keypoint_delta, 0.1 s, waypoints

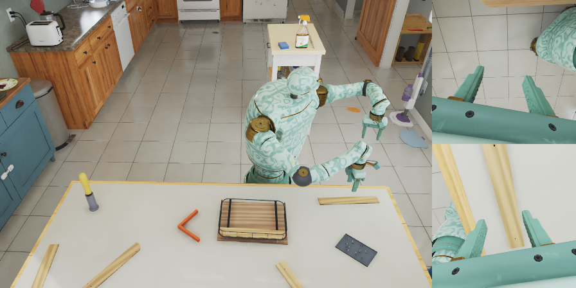R 615 1199 1224, 0 100 0, 1 0 -100, 57. L 785 1123 1506, 1 100 0, -94 0 33, 62. Base. Camera 1305, -2 60 80, 100 4 0

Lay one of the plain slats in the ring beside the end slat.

R497544495501501500501501500 B500500500
